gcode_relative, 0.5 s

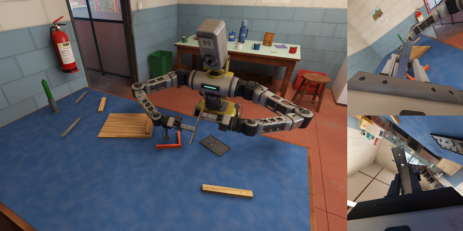R 449 40 144, -1 100 1, -71 0 -71, 25. L 393 76 199, 0 -100 -1, -70 0 -71, 45. Base. Camera 1175 317 734, -74 -39 -55, -47 88 -1

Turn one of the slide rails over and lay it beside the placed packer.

T1 G91 G1 X-3.2 Y-41.8 Z-4.1 A-3.9 B-2.7 C3.0 S0.3
T2 G91 G1 X54.3 Y77.6 Z-35.4 A9.1 B11.8 C9.0 S49.6
